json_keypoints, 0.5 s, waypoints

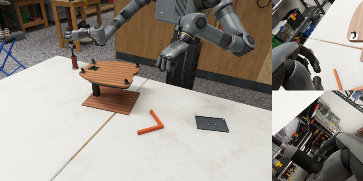R 511 -557 1008, -2 -99 -13, 100 -1 -7, 27, tips 17 24 123, 25 67 124, 6 67 125, -14 67 121. L 559 262 1041, 0 0 -100, -96 27 0, 0, tips 17 -35 107, 25 -58 109, 6 -44 75, -13 -40 67. Base. Camera 1197 638 1406, -64 -55 -54, -66 75 2
{"right": {"points": [512.8, -437.6, 1023.2, 487.2, -556.4, 1009.6, 534.0, -556.8, 1006.5], "thumb": [17.3, 23.6, 123.5], "index": [25.3, 66.5, 124.4], "middle": [5.6, 67.3, 124.7], "ring": [-14.3, 66.6, 121.1]}, "left": {"points": [558.6, 261.8, 1161.2, 549.5, 264.6, 1041.2, 568.8, 259.3, 1041.2], "thumb": [17.1, -35.0, 107.3], "index": [24.9, -57.8, 108.6], "middle": [5.6, -44.0, 74.6], "ring": [-13.1, -40.4, 66.7]}, "base": [0.0, 0.0, 0.000]}

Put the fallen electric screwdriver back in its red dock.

{"right": {"points": [511.4, -436.1, 1011.2, 492.9, -555.0, 997.2, 525.6, -555.3, 995.0], "thumb": [21.0, 61.2, 108.5], "index": [24.3, 45.4, 116.7], "middle": [5.6, 57.1, 121.3], "ring": [-16.3, 63.3, 120.2]}, "left": {"points": [559.2, 262.8, 1161.8, 550.1, 265.6, 1041.8, 569.4, 260.2, 1041.9], "thumb": [17.1, -35.4, 107.3], "index": [24.7, -57.2, 108.6], "middle": [5.6, -44.1, 74.5], "ring": [-13.2, -40.5, 66.5]}, "base": [-0.1, 0.0, 0.000]}
